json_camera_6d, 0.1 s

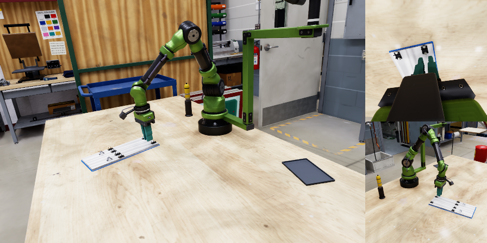R -155 71 1123, 13 92 38, 61 23 -76, 13. Camera 473, -8 -94 -33
{"arm": {"position": [-0.155, 0.071, 1.123], "rotation": [0.784, -0.332, 0.525, 0.607, 0.227, -0.762], "gripper": 0.013}}

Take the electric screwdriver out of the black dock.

{"arm": {"position": [-0.155, 0.050, 1.124], "rotation": [0.771, -0.336, 0.541, 0.623, 0.221, -0.750], "gripper": 0.013}}
